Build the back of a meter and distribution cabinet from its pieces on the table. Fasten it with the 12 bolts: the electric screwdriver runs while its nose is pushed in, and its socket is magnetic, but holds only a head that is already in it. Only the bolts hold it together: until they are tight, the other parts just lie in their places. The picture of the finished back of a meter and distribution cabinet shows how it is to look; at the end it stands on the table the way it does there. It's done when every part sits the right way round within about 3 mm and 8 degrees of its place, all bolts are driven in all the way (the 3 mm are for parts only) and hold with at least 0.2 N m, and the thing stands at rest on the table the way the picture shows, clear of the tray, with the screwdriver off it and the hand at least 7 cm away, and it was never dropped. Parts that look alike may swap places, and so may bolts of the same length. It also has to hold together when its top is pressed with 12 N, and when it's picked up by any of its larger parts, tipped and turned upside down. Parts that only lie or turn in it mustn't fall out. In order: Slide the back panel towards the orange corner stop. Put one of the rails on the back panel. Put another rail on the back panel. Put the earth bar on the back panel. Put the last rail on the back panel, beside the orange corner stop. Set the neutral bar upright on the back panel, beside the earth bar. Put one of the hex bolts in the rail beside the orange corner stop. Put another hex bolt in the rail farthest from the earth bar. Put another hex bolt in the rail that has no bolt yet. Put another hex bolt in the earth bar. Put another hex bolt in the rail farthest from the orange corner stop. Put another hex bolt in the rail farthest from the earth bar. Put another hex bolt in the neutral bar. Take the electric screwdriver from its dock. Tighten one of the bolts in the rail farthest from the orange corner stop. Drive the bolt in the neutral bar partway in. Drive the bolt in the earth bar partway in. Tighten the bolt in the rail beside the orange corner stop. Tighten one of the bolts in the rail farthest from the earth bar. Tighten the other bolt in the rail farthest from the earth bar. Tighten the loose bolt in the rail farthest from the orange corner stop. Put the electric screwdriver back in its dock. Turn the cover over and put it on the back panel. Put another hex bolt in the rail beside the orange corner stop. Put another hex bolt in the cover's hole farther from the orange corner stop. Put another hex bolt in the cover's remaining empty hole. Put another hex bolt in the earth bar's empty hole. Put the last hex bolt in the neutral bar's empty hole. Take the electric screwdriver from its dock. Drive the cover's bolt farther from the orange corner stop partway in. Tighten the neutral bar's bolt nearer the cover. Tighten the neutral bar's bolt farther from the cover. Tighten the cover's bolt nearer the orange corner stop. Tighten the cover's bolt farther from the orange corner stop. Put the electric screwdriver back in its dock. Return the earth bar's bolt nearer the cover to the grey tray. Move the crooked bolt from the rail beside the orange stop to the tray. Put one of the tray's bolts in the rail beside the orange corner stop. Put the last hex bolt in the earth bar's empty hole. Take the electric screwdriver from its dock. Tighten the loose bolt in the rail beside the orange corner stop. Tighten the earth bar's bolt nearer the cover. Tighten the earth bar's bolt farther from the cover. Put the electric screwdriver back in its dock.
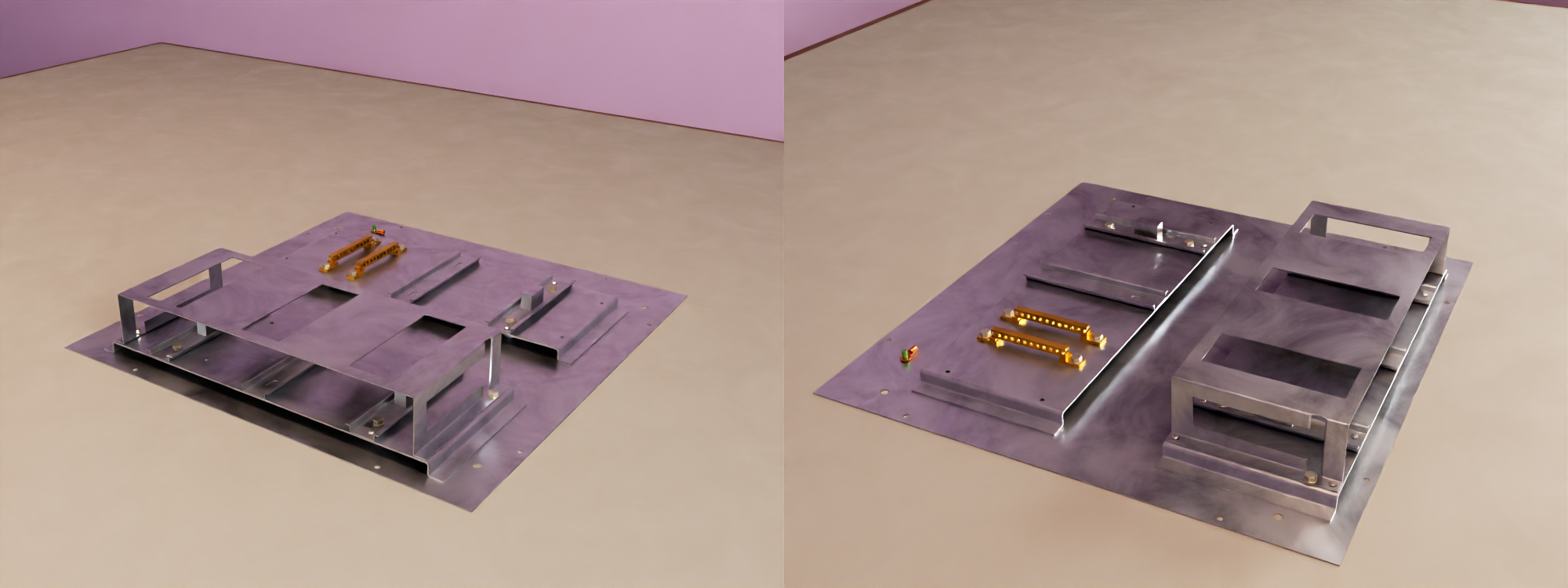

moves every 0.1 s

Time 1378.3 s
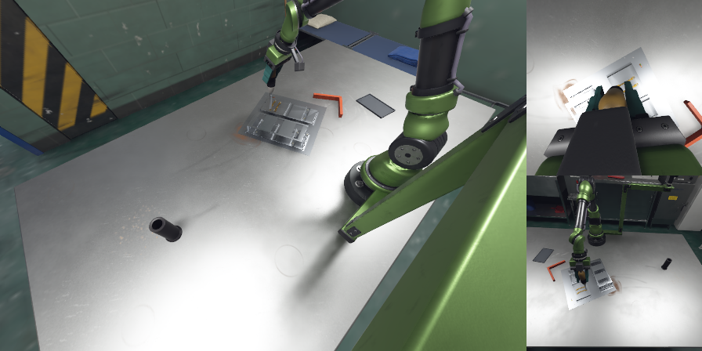C559 R505596420471591528566498575037e565511348

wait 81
R500500501
hold
R500499500
hold
hold
hold
hold
hold
hold
hold
R500500500
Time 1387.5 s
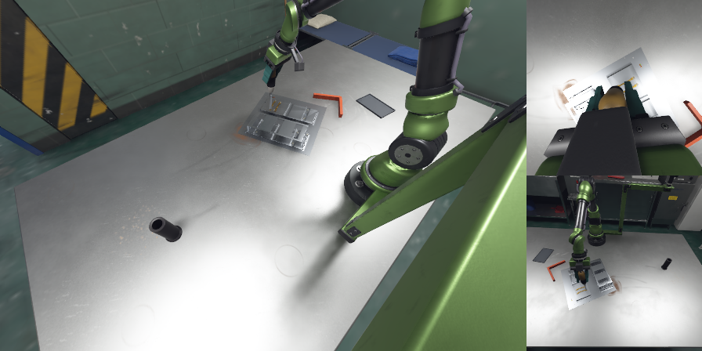C559 R505596420471591528566498575037e565511348

hold
R500501500
hold
hold
R500501500
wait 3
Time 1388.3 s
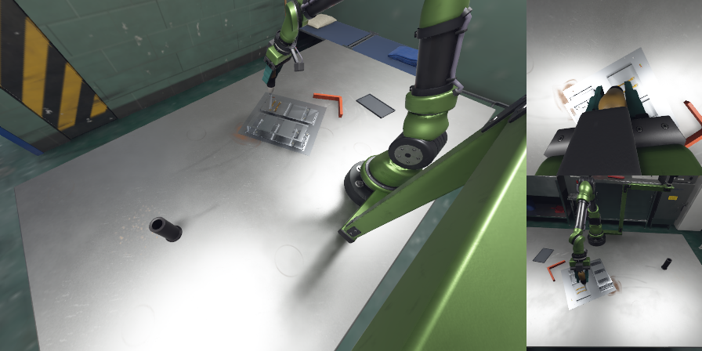C559 R505596420471591528566498575037e565511348

hold
hold
R500502500
R500504500
R500505500
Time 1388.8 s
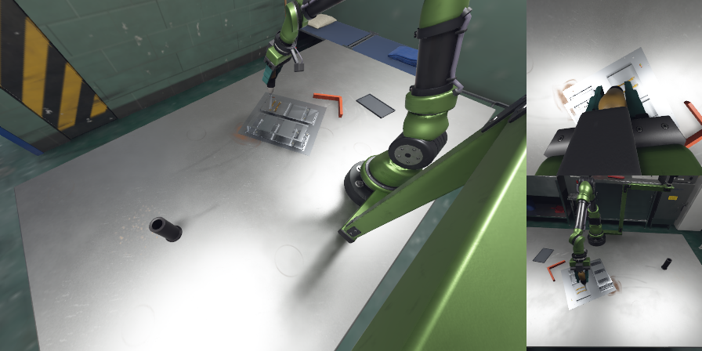C559 R505597420471591528566498575037e565511348

R499505500
R499505500
hold
R500504500
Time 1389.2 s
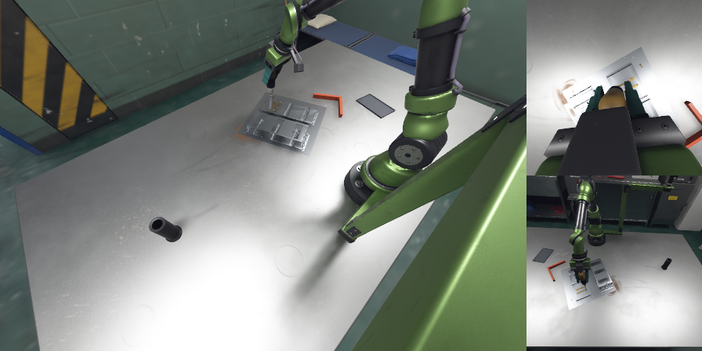C559 R505597420471592528566498575037e564511348

hold
hold
hold
hold
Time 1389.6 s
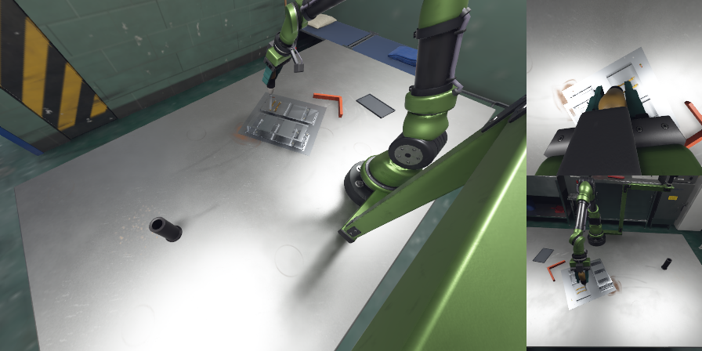C559 R505597420471591528566498575037e565511348

hold
hold
R500504500
hold
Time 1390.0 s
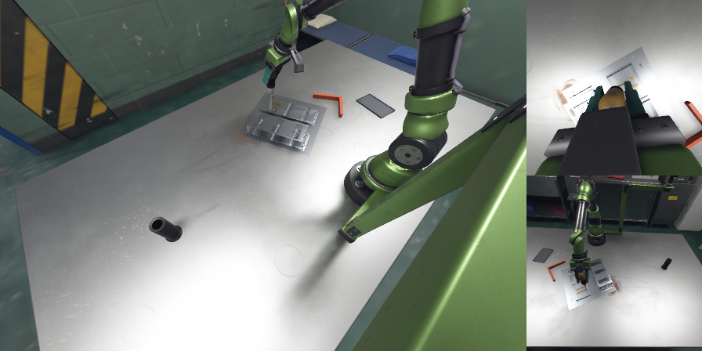C559 R505597420471591528566498575037e565511348

hold
R500504500
hold
hold
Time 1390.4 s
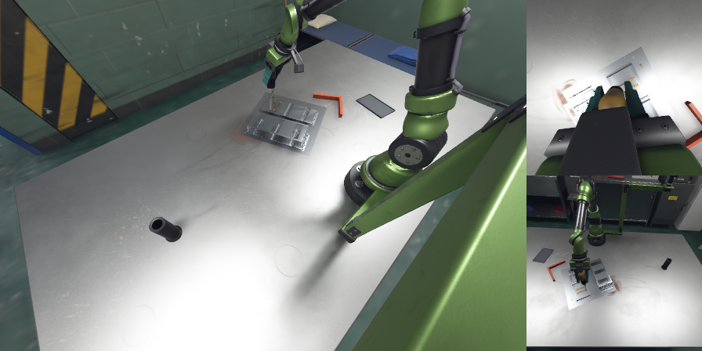C559 R505597420471591528566498575037e565511348

hold
R500504500
hold
hold
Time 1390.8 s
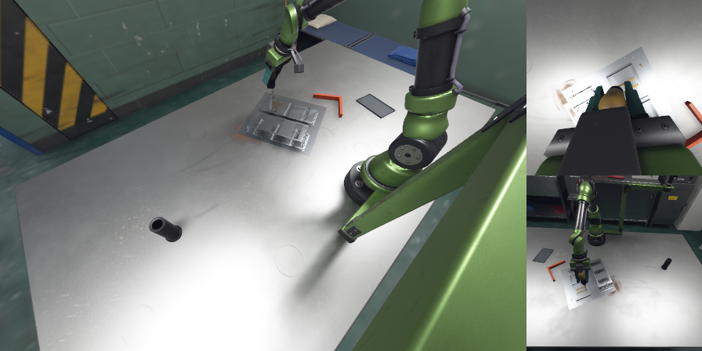C559 R505598420471591528566498575037e565511348

hold
hold
R500504500
hold
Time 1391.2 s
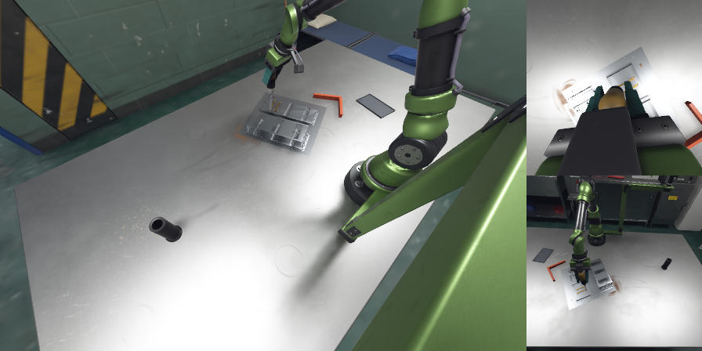C559 R505598420471591528566498575037e565511348

hold
hold
R500504500
hold
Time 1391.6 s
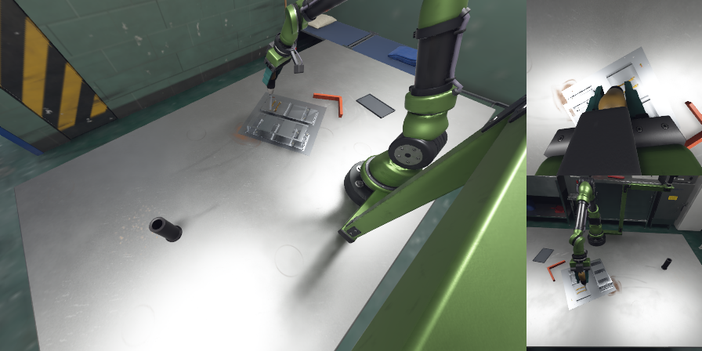C559 R505598420471591528566498575037e565511348

R500504500
hold
R500504500
hold
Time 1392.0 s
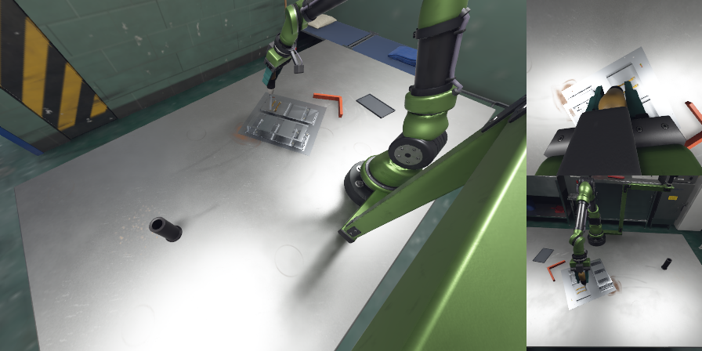C559 R505598420471591528566498575037e565511349

hold
hold
hold
hold
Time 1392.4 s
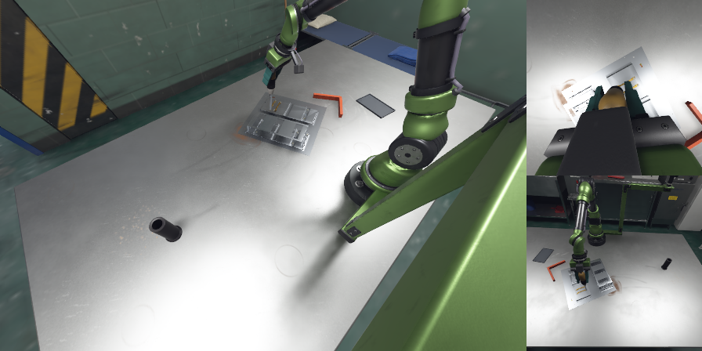C559 R505598420471591528566498575037e565511349

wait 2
R500503500
R500501500
R500499500
R500499499
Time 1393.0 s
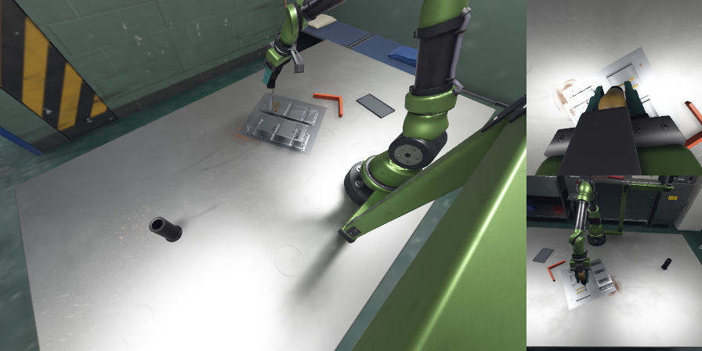C559 R505597420471591528566498575037e565511348

R500499499
R500499500
R500498500
R500497500
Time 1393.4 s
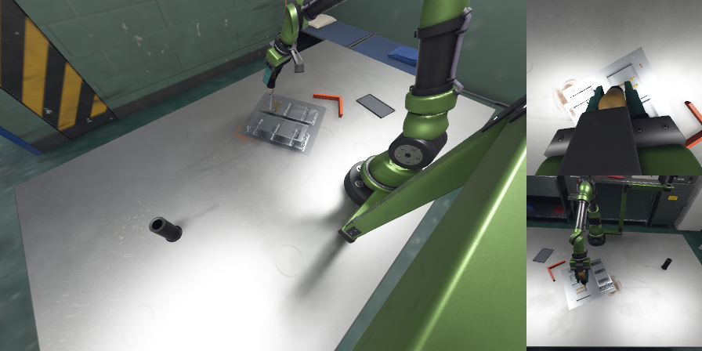C559 R505597420471591528566498575037e565511348

hold
R500496500
R500495500
R500494500
R500493500
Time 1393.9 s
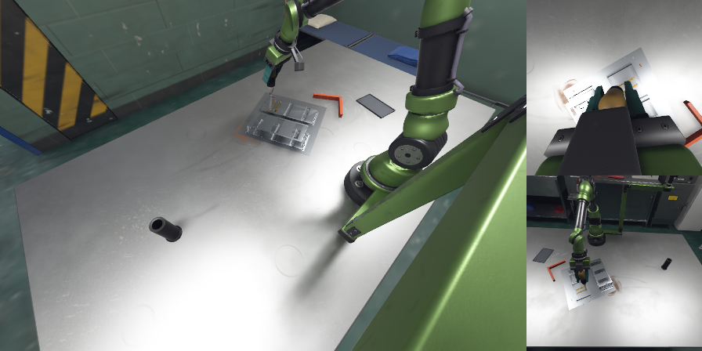C559 R505596420471591528566498575037e565511348

R500492500
R500492499
R500493499
R500495500
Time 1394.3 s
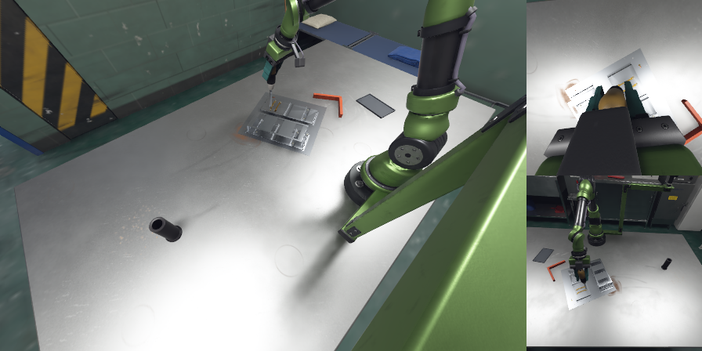C559 R505593420471591528566498575037e566510347

R500497500
hold
hold
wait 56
R501498504500499500500
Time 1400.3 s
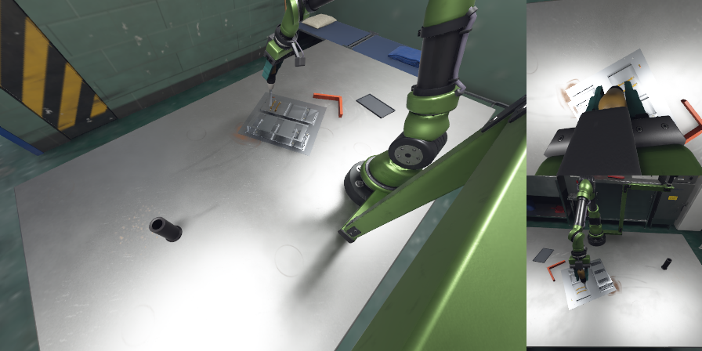C559 R505592420471591528566498575037e566510347

R503498508500498500500
R506498516500497501500
R508498524500496501500
R509499528501495501500
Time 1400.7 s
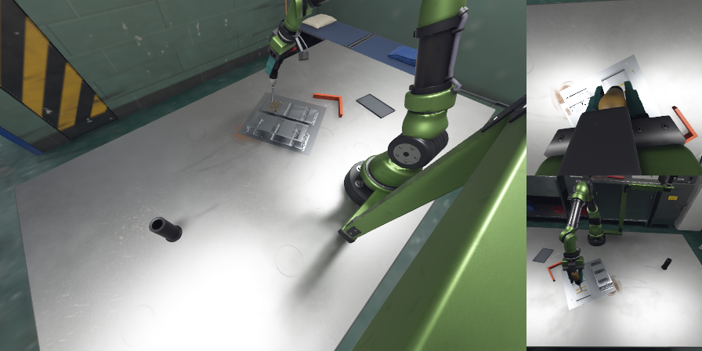C559 R508592428468591526562499578037e566512351

R508501527501495501500
R506504518500496500500
R503506509500498500500
R501504503
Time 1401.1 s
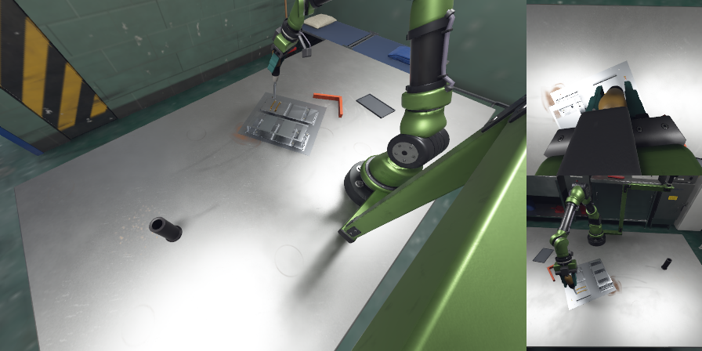C559 R510594435467591525558499581037e567515358

hold
hold
hold
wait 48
R501500499500501500500
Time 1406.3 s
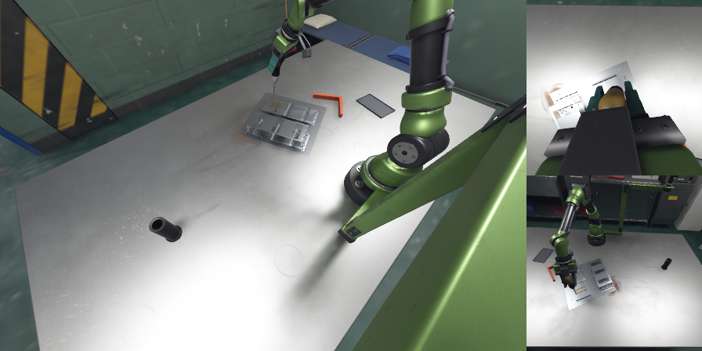C559 R510594435467591525558499581037e567515358

R502500499500503500500
R502500498500505500500
R504501497500507500500
R503502497500506500500
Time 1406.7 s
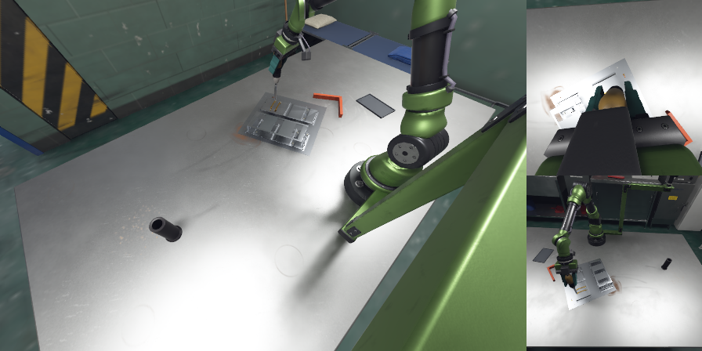C559 R511595434469591528565499576037e566514356

R501503499500503500500
hold
hold
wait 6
R501500500
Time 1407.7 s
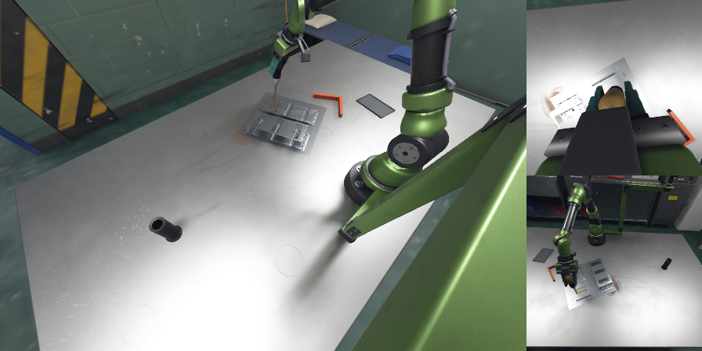C559 R511596434469591528566499575037e566514356

hold
R501501500
hold
hold
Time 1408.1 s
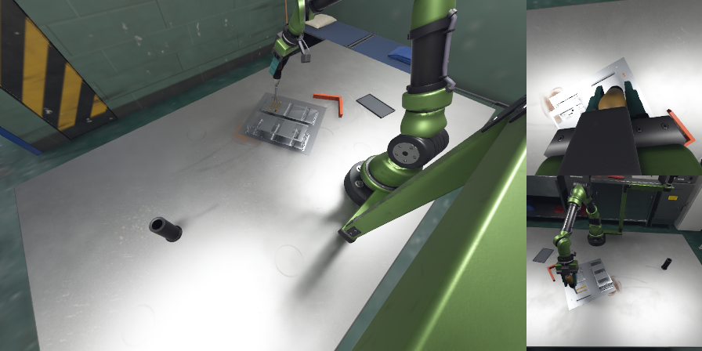C559 R512596434469591528566499575037e566514356

R501501499
hold
R500500500
R500500500
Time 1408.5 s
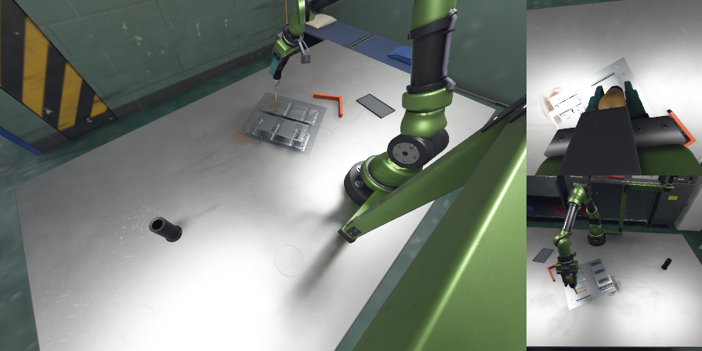C559 R512597434469591529566499575037e566514356

hold
hold
hold
hold
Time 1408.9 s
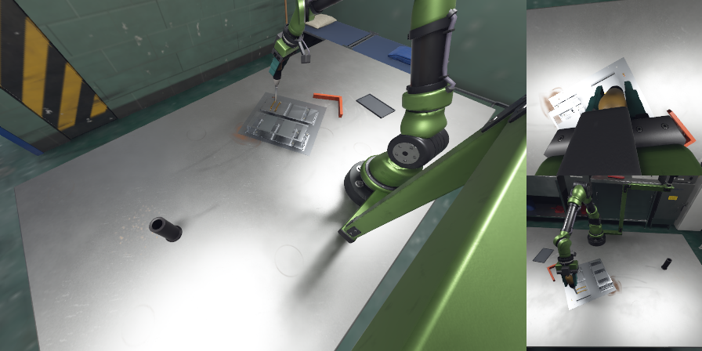C559 R512597434469591529566499575037e566514356

hold
hold
hold
hold
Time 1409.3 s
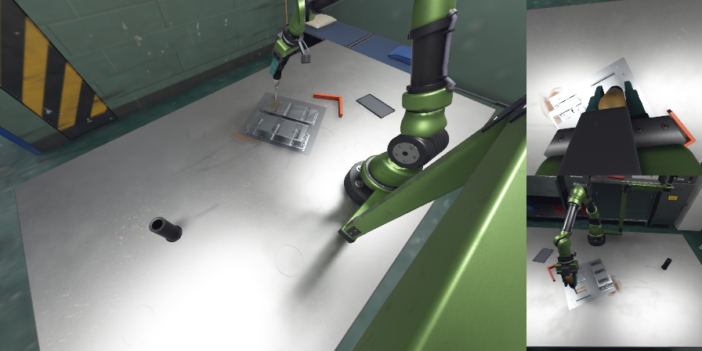C559 R512597434469591529566499575037e566514356

hold
R500502500
R500503500
R500505500
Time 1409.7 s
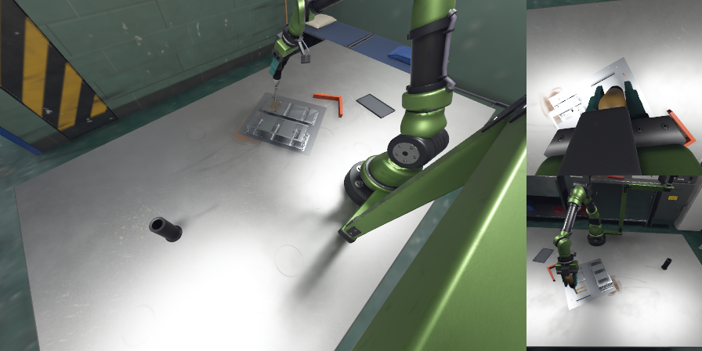C559 R512597434469591528566499575037e566514356

R500506499
R500506499
hold
R500505500
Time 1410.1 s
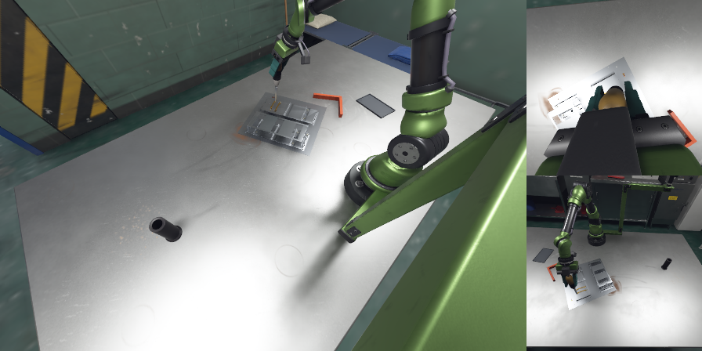C559 R512597434469591529566499575037e566515356

hold
hold
R500505499
hold
